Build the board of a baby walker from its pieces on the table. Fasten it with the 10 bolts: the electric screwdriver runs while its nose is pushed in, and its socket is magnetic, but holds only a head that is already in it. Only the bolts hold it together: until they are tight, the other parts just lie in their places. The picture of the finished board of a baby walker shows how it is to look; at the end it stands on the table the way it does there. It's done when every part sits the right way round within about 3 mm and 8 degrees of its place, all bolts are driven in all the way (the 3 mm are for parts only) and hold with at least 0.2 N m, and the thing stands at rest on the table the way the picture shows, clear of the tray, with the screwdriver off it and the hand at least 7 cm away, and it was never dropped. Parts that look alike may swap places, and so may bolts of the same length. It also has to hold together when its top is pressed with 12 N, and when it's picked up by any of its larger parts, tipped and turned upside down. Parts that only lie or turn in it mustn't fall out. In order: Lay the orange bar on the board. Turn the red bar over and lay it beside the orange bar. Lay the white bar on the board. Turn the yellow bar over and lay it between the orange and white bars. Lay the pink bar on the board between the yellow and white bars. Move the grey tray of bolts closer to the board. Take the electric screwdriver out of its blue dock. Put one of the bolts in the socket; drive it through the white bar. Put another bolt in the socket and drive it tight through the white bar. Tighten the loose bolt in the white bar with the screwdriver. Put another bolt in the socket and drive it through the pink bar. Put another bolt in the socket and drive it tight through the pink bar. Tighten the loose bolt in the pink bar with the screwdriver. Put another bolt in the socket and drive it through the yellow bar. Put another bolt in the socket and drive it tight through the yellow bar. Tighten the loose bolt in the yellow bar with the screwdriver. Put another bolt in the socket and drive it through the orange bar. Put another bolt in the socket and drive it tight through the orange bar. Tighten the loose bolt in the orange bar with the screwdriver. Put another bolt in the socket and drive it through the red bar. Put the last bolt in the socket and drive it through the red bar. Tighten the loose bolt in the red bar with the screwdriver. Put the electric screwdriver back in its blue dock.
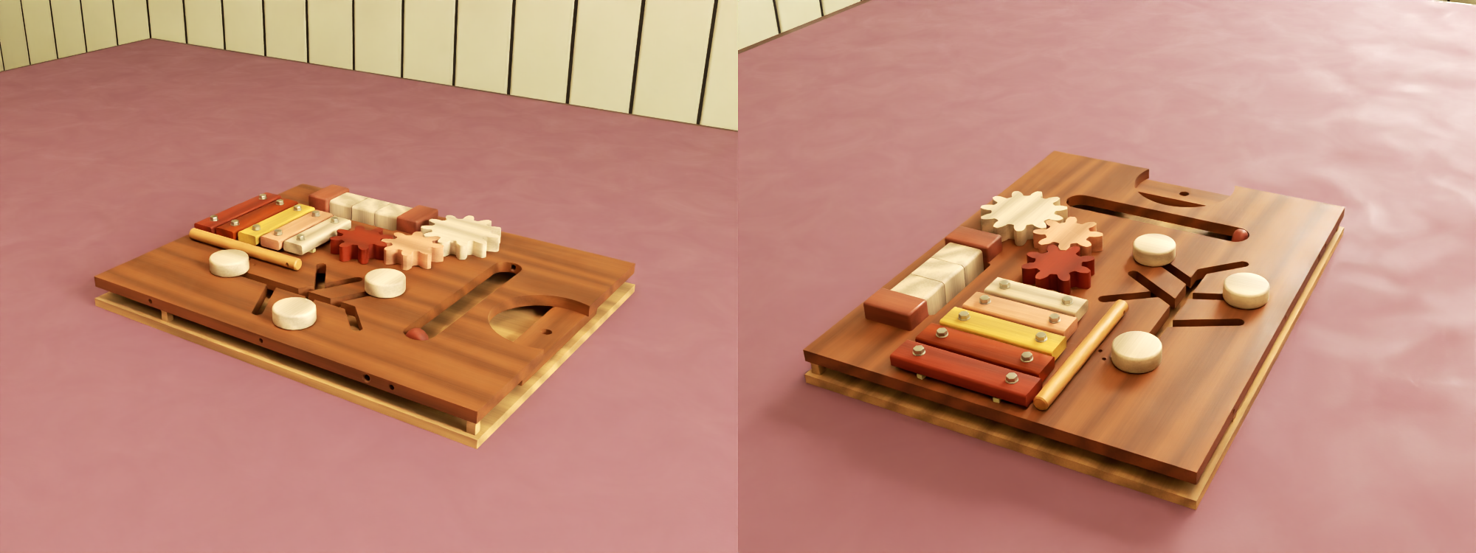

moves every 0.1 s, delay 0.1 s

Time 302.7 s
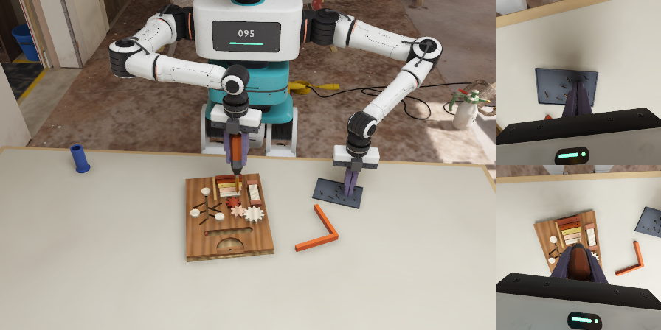C541 R495702487500600500597500477033e423631508 L582741494500600500600500490002e633645542

R503500498
R500500498 L501503499500500500508
R498500498
R498500500
R500500502
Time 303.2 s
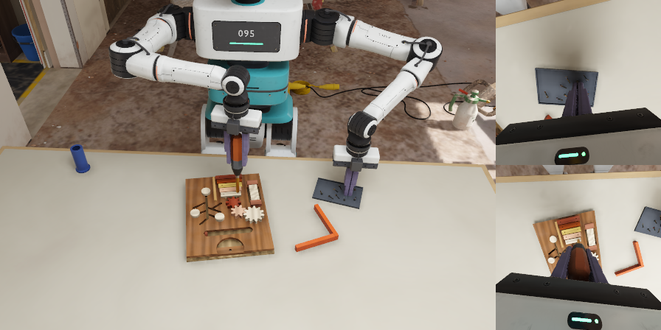C541 R495702487501600500597499477033e423631508 L582741494500600500600500490002e633645542

hold
R501499500
R501499499
R501499498
R500500499
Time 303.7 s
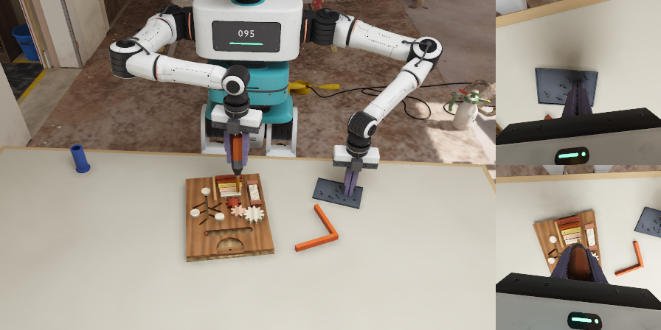C541 R495702487500600500597500477033e424631508 L582741494500600500600500490003e633645542

R499500499
R499500500
hold
hold
hold
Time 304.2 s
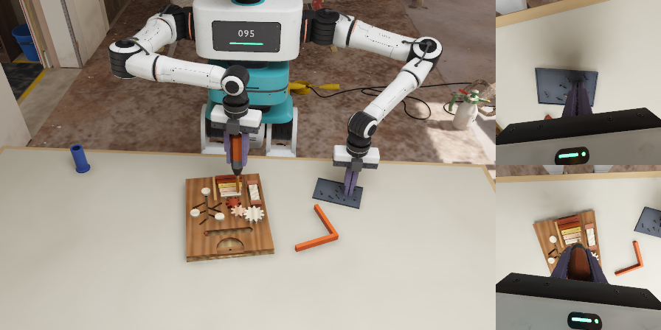C541 R495702487501600500597499477033e423631508 L582741494500600500600500490003e633645542

R501500500
hold
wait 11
R500500499
R500499498
hold
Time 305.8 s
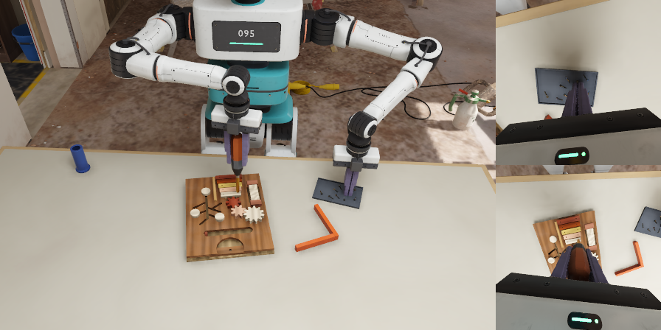C541 R495702487500600500597500477033e424631508 L582741494500600500600500490003e633645542

R501499499
R502499500
R502499502
R500499502
R499500501
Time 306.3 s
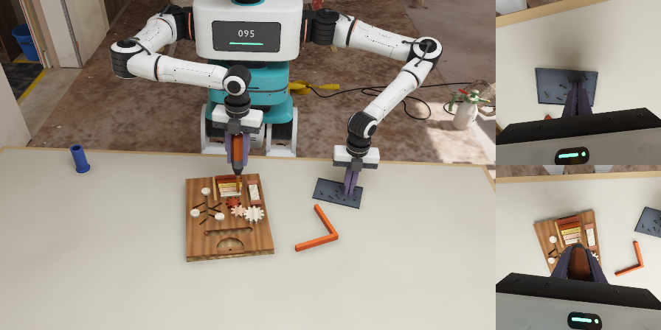C541 R495702487500600499597500477033e424631508 L582741494500600500600500490003e633645542

R499500499
R500500498
R501500498
R502500500
hold
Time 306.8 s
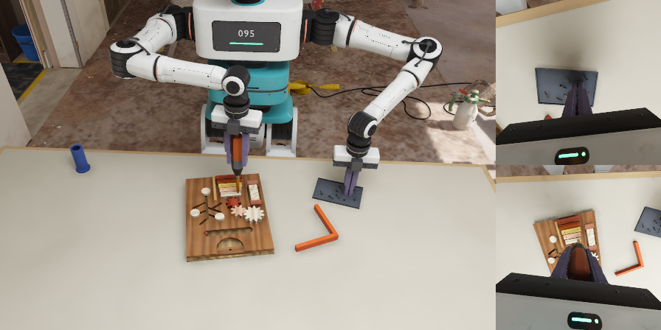C541 R495702487500600500597500477033e424631508 L582741494500600500600500490003e633645542

R500500501
hold
R499500499
R500500499
R501500499
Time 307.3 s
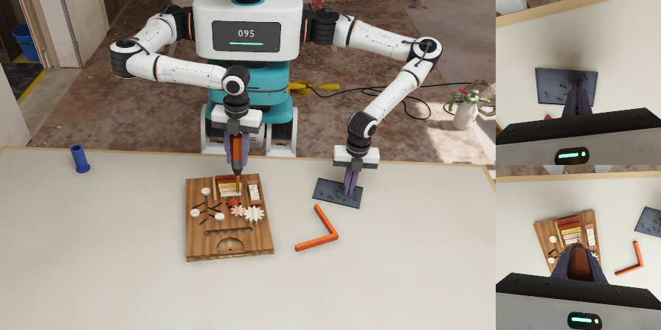C541 R495702487500600500597500477033e424631508 L582741494500600500600500490003e633645542

R502500499
R502500500
R501499500
hold
hold
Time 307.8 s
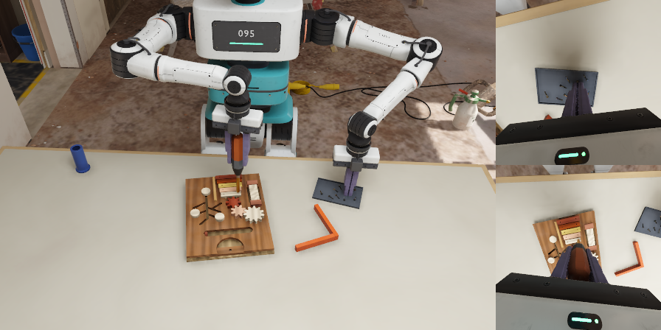C541 R495702487500600500597500477033e424631508 L582741494500600500600500490003e633645542

hold
hold
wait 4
R500499500
hold
hold
